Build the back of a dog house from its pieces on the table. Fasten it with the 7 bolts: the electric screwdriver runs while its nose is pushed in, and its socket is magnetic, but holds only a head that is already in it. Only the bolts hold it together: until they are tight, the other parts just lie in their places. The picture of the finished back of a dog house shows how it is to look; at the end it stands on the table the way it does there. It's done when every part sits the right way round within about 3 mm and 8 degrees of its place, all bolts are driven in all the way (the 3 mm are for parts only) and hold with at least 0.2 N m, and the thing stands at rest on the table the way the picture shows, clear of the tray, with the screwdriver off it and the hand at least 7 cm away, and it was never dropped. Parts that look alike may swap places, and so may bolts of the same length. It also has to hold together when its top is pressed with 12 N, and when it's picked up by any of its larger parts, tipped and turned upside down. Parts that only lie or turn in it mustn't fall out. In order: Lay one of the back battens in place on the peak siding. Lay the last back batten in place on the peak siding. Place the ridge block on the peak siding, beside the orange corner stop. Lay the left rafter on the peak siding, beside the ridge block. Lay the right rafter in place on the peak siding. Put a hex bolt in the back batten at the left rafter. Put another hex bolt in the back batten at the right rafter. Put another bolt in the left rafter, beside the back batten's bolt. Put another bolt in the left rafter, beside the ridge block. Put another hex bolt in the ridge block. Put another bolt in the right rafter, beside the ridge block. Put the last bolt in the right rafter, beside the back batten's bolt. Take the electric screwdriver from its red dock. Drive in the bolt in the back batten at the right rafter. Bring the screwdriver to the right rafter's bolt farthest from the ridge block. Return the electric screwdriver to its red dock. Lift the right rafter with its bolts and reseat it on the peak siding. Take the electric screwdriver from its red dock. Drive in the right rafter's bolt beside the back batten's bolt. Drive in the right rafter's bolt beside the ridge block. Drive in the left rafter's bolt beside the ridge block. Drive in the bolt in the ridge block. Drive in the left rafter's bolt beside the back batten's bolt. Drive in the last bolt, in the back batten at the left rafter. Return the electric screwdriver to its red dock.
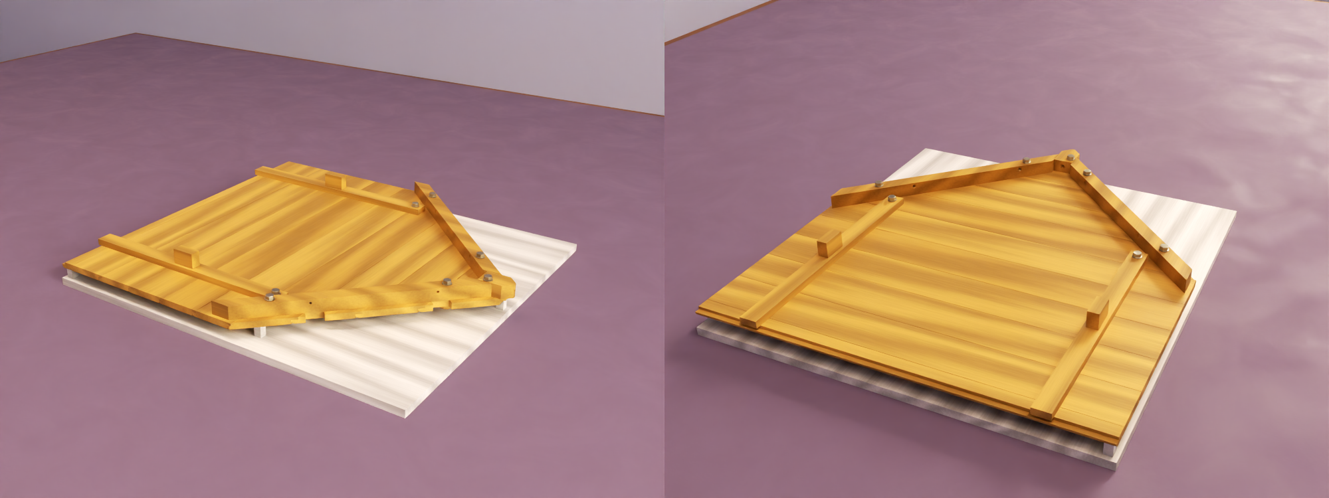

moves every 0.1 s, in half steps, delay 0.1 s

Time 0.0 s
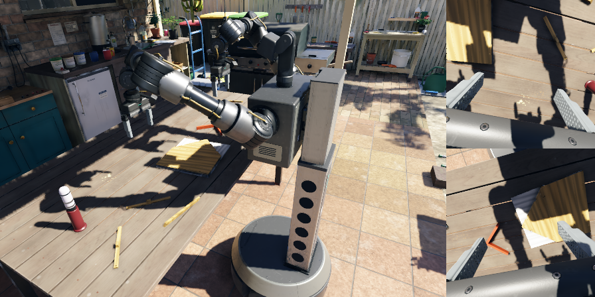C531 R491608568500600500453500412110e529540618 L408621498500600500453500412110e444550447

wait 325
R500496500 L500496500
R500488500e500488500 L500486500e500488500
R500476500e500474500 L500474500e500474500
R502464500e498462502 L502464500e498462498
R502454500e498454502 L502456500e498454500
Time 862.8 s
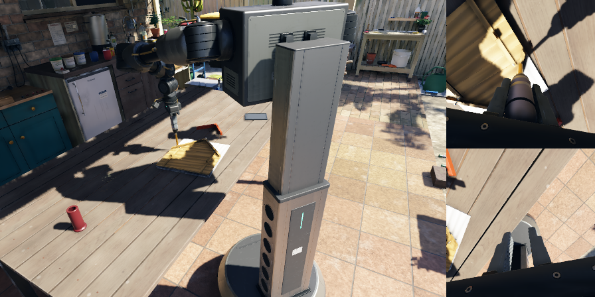C531 R544632592500600500592500538026e597540607 L428651566501600501457500590032e405553517

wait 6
L500506498
hold
hold
L500506500
hold
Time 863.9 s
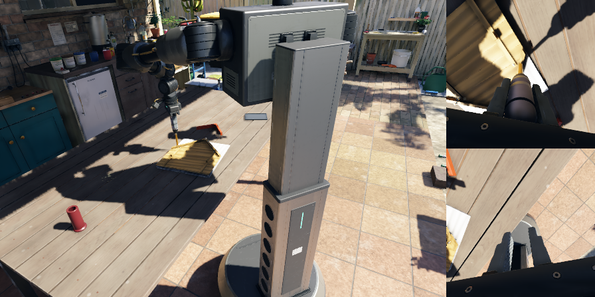C531 R544632592500600500592500538026e597540607 L428651566501600501457500590032e405553517

hold
L500506500
hold
hold
hold
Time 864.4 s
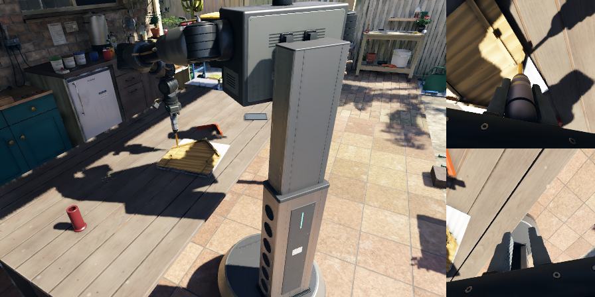C531 R544632592500600500592500538026e597540607 L428652567501600500457500590032e406553518

L500506498
hold
L500506498
hold
L500508498
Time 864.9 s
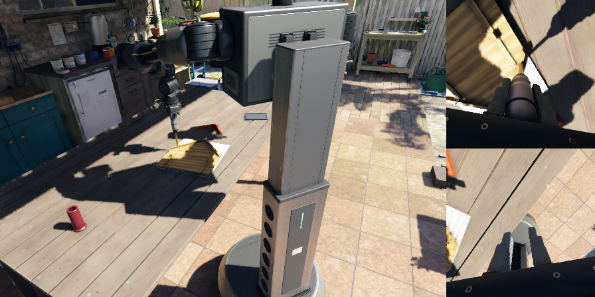C531 R544632592500600500592500538026e597540607 L428652567501600501457500590032e405553518

hold
hold
hold
hold
hold
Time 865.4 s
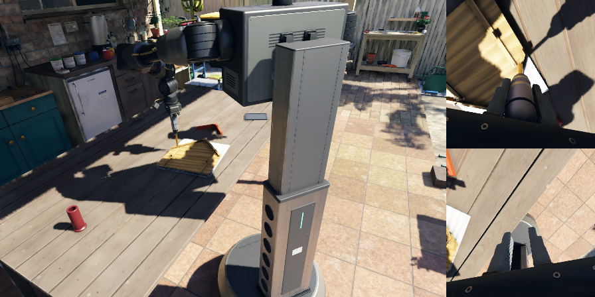C531 R544632592500600500592500538026e597540607 L428652567501600501457500590032e405553518

hold
hold
hold
hold
hold
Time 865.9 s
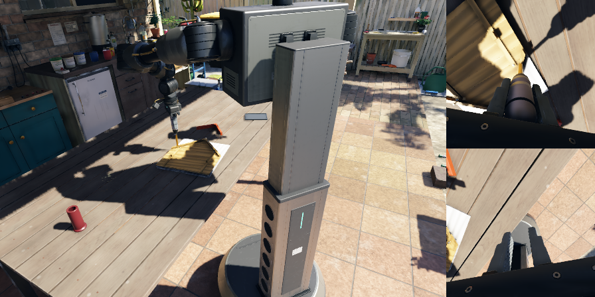C531 R544632592500600500592500538026e597540607 L428652567501600501457500590032e406553518

L500506500
hold
L498506500
hold
L498506498
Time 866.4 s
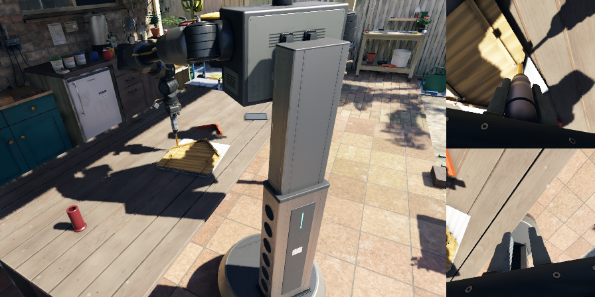C531 R544632592500600500592500538026e597540607 L428652567501600500457500590032e406553518

L500508498
hold
L502506498
hold
hold
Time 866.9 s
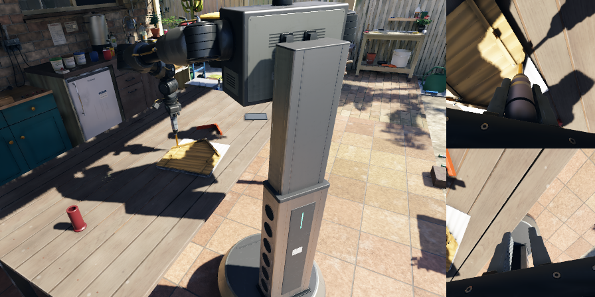C531 R544632592500600500592500538026e597540607 L428652567501600501457500590032e406554518

hold
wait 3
L500508498
hold
hold
hold
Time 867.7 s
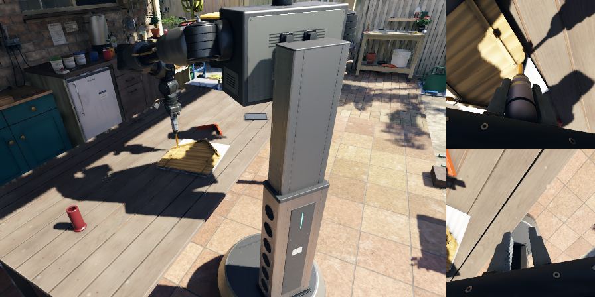C531 R544632592500600500592500538026e597540607 L428652567501600501457500590032e406554518

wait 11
L500506498
L500502498
L502496496
L506498492504500504500
L508500486508500506500e488496488
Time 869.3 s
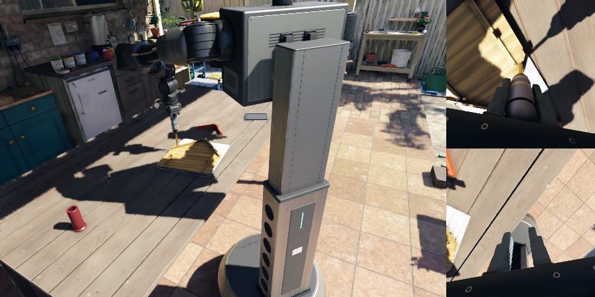C531 R544632592500600500592500538026e597540607 L428652566501600501457499590032e405553518

L512500480514502508500
L514500478516502510500
L514502476518500512500
L514504474520500512500
L514504474522500512500
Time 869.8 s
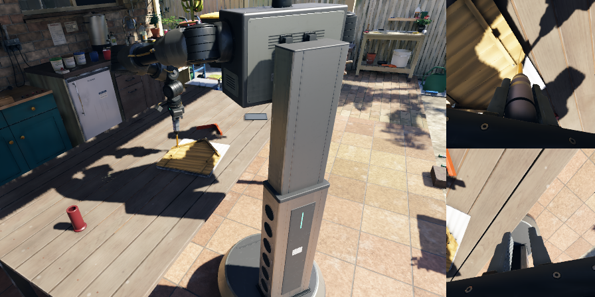C531 R543632592500600500592500538026e597540607 L431652562491598515458482589032e401554512

L514506476520500514500
L514506478520500512500
L514506480518500512500
L512502484512500508500
L510500490508500506500
